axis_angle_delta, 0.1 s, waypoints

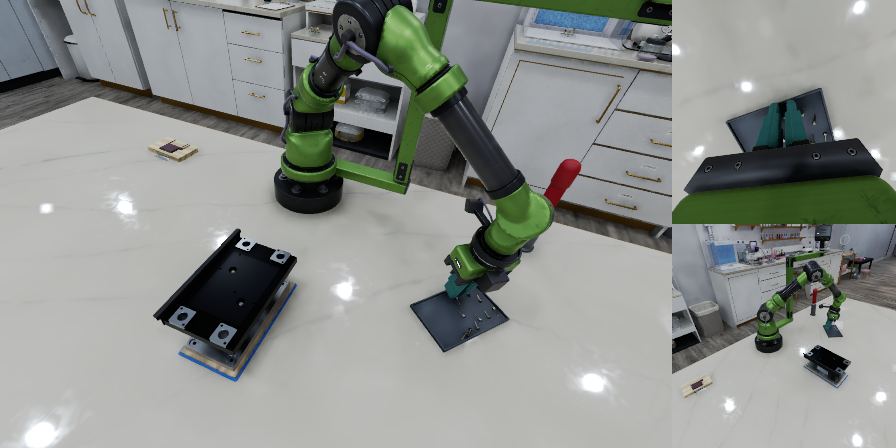R 168 384 24, -16 -13 -98, -62 79 0, 11. Camera 607 294 500, -70 -25 -67, -38 92 6

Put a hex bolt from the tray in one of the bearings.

position: -0.1 -0.1 -0.4; rotation: -0.75 -0.60 0.29 0.3; gripper: 1.3
